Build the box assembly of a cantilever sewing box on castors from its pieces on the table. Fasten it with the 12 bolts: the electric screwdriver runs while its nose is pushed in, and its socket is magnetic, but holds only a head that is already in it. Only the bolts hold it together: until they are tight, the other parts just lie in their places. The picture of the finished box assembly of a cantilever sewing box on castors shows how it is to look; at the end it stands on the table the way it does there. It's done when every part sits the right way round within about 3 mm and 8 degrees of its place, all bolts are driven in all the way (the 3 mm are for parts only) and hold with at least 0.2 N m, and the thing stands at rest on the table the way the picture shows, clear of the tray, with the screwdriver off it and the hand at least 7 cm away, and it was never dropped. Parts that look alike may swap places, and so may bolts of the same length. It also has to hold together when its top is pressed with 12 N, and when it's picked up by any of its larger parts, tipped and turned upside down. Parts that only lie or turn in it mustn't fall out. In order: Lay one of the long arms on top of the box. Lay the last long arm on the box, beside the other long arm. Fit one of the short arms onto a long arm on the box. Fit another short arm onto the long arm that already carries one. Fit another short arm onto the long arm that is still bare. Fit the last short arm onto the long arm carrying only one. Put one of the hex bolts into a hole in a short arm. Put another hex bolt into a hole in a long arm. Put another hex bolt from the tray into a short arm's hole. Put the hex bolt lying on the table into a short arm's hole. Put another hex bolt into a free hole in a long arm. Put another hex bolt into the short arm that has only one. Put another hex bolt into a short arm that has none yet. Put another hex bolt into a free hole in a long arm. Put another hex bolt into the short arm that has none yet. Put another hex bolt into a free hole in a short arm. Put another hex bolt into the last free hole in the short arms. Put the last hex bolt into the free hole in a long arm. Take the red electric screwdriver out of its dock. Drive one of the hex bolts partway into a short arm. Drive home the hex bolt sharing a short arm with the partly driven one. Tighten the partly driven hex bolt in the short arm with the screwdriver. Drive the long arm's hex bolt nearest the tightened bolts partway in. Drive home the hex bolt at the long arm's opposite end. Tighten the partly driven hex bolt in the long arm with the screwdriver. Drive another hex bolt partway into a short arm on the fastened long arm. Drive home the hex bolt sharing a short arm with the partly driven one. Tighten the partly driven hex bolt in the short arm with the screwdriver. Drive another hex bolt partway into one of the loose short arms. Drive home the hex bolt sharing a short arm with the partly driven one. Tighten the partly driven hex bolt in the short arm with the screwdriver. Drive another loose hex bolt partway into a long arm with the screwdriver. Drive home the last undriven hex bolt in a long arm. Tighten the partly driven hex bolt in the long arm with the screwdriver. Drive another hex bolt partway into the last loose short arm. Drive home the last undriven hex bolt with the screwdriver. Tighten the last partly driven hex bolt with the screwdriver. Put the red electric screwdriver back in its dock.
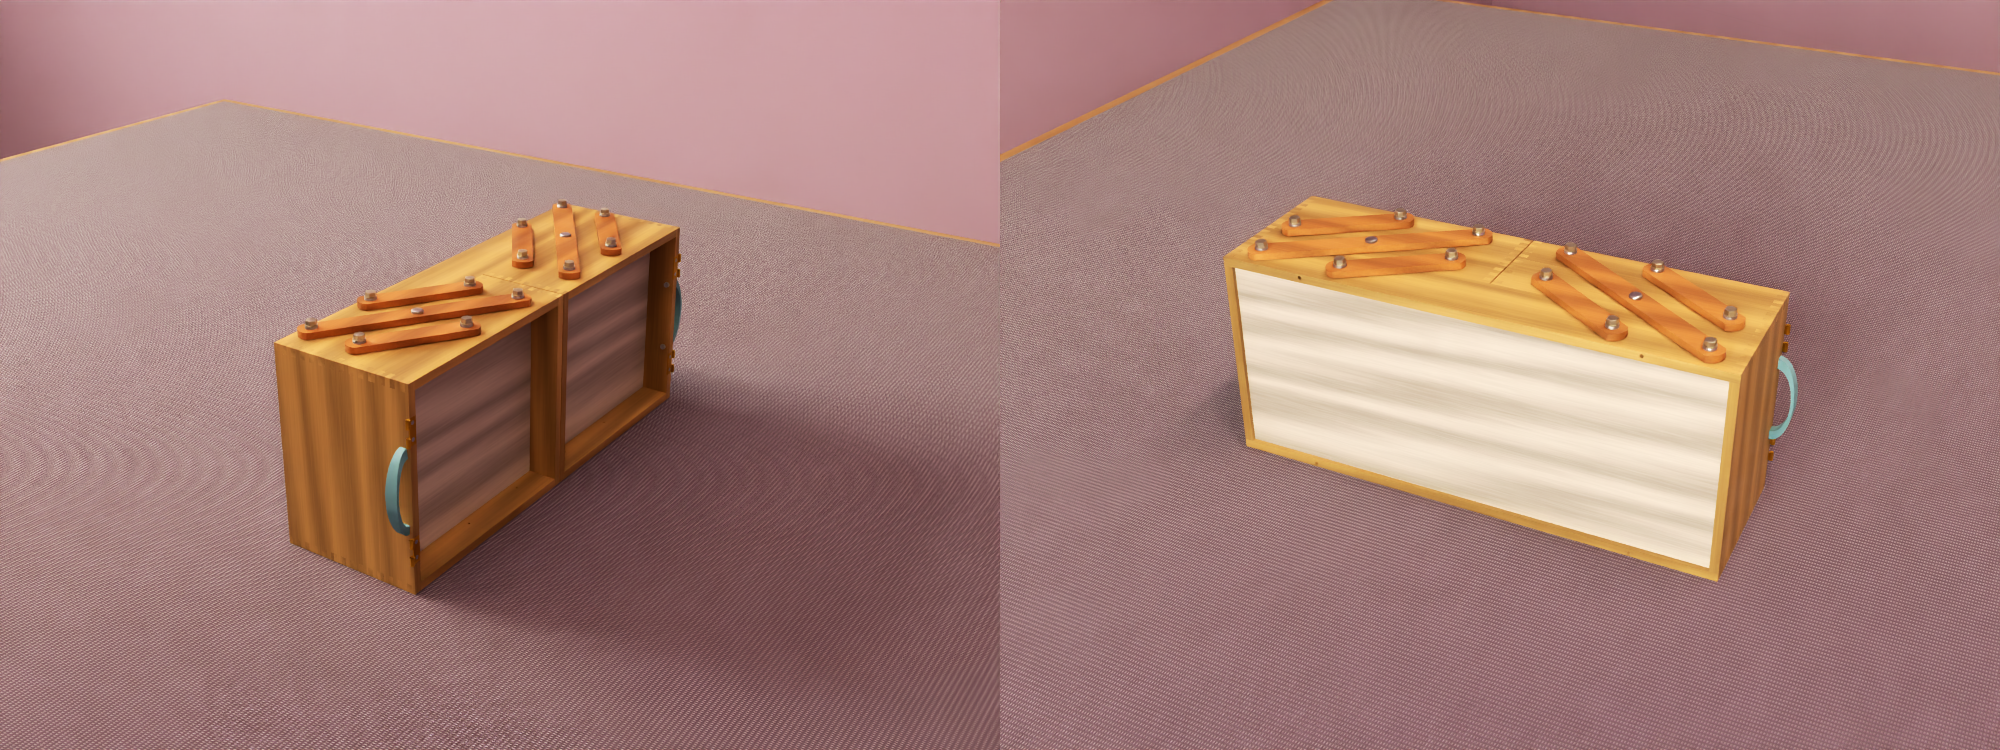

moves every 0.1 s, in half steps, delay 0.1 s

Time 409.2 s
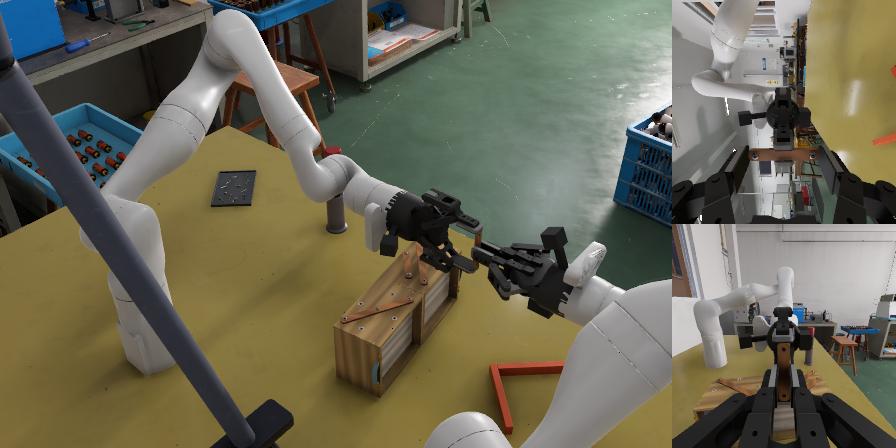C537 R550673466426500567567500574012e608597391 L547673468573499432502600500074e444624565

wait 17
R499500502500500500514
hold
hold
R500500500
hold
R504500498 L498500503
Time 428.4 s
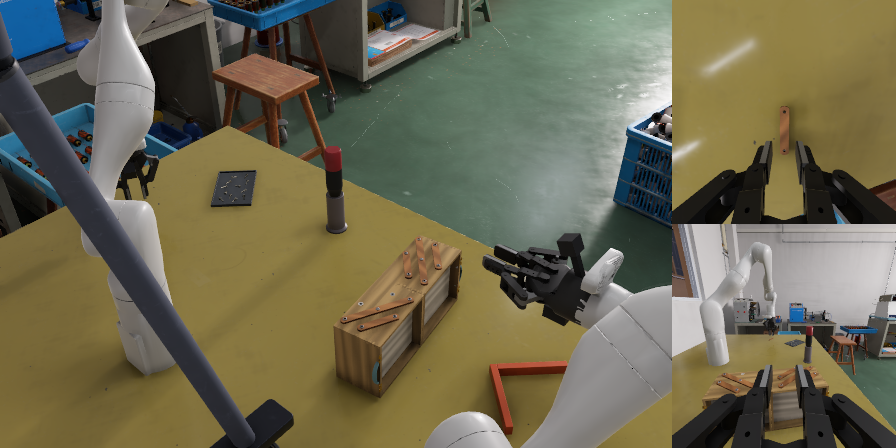C537 R555673462426500567567500574026e609597388 L375721588502600500406502467027e413587547

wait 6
L500502500
L501506498
L501514496
L501522496
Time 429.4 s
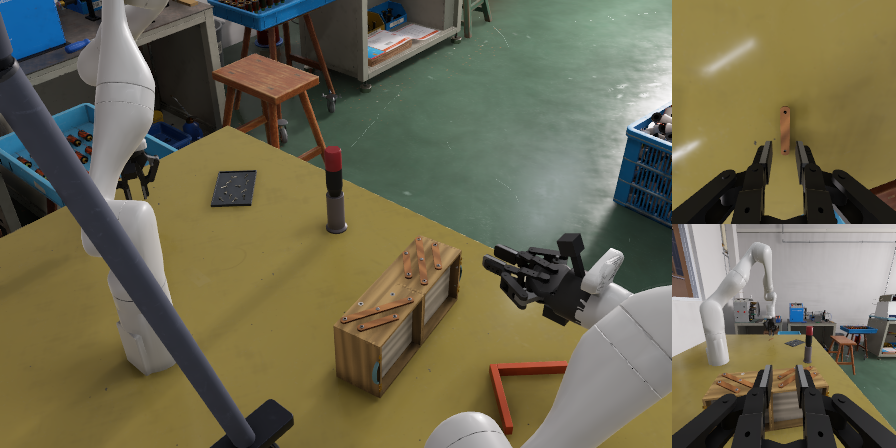C537 R555673462426500567567500574026e609597388 L375722587502600500406502467027e413587547

L500528497
L500530497
L500526497500500500494
L501518498
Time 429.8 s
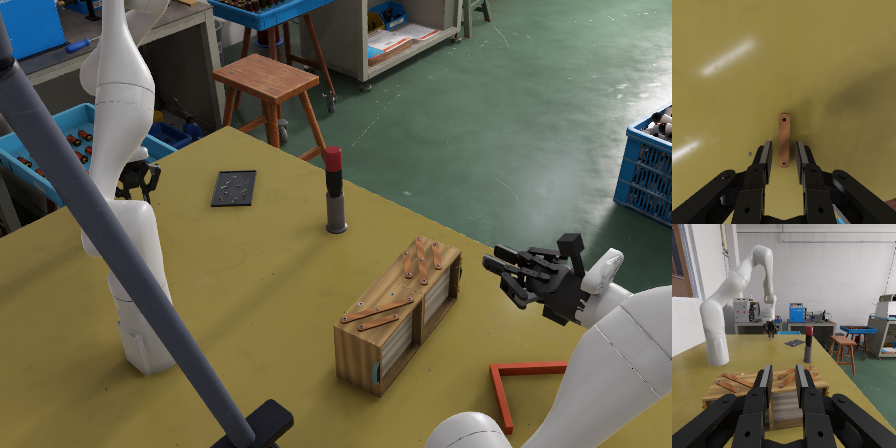C537 R555673461426500567567500574026e609597388 L375728587502600500406501467027e412589549

L500510500
L498506499
hold
hold
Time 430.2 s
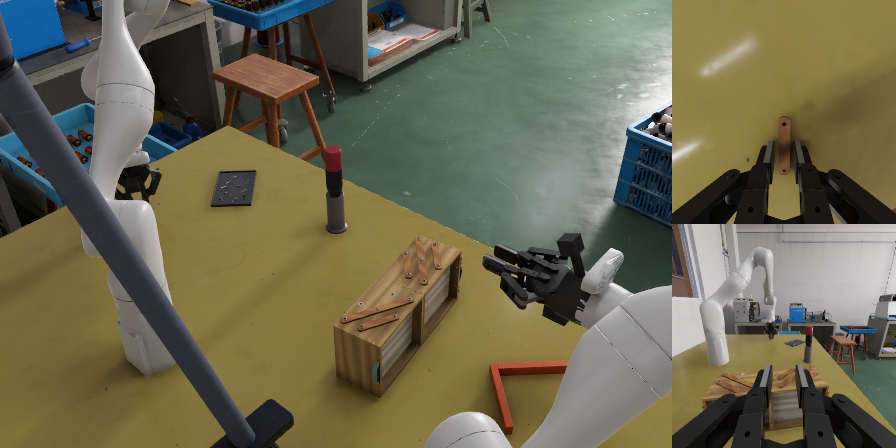C537 R555673461426500567567500574026e609597388 L375730587502600500406502467021e411591551

L500500500500500500495
hold
L500500500500500500493
hold
